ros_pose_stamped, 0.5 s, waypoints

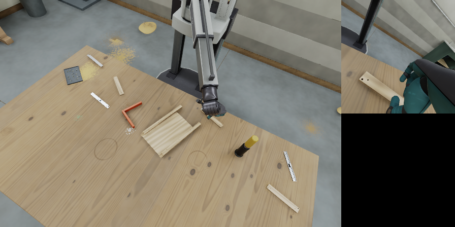R 549 410 40, -2 0 -100, -95 33 2, 18, tips 17 22 104, 17 73 105, 7 37 87, -8 31 78, -18 32 70. Base. Camera 1214 407 943, -50 -20 -84, -48 87 7
pose: {position: {x: 0.5490, y: 0.4095, z: 0.0401}, orientation: {x: 0.580, y: -0.814, z: -0.006, w: 0.005}}
gripper: {position: 0.0178}
thumb: {thumb_x: 0.0166, thumb_y: 0.0222, thumb_z: 0.1043}
index: {index_x: 0.0168, index_y: 0.0734, index_z: 0.1053}
middle: {middle_x: 0.0066, middle_y: 0.0365, middle_z: 0.0866}
ring: {ring_x: -0.0084, ring_y: 0.0313, ring_z: 0.0784}
little: {little_x: -0.0182, little_y: 0.0324, little_z: 0.0703}
base: {forward: 0.0000, left: 0.0000, turn_left: 0.000}

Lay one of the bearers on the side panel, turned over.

pose: {position: {x: 0.5495, y: 0.4123, z: -0.0057}, orientation: {x: 0.590, y: -0.807, z: -0.009, w: 0.006}}
thumb: {thumb_x: 0.0166, thumb_y: 0.0215, thumb_z: 0.1038}
index: {index_x: 0.0168, index_y: 0.0735, index_z: 0.1059}
middle: {middle_x: 0.0065, middle_y: 0.0370, middle_z: 0.0869}
ring: {ring_x: -0.0083, ring_y: 0.0312, ring_z: 0.0782}
little: {little_x: -0.0181, little_y: 0.0322, little_z: 0.0712}
base: {forward: 0.0000, left: -0.0003, turn_left: 0.000}
